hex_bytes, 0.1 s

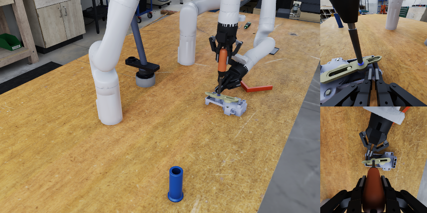R 254 467 1051, 0 100 0, 84 0 -55, 34. L 268 641 1101, -72 46 -52, -59 -1 81, 6. Camera 692, -1 56 83, 100 1 0

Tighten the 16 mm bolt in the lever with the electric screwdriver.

801800807800800800B5D800800800800800800EA0
